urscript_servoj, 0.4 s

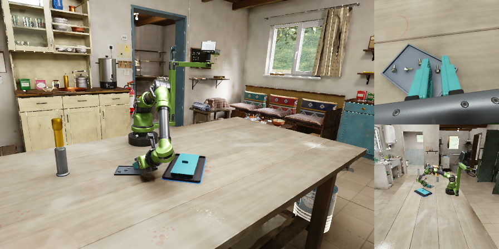R joints 10 63 -14 74 -53 120 -65, 310 -183 21, -85 -8 -53, -9 100 0, 18. Camera 1120 -569 438, -76 60 -25, 61 79 3
servoj([0.1794, 1.0911, -0.2376, 1.2945, -0.9216, 2.1031, -1.1312])
rq_move(205)

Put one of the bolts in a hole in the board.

servoj([0.1799, 1.0952, -0.2368, 1.2933, -0.9181, 2.0983, -1.1274])
rq_move(254)
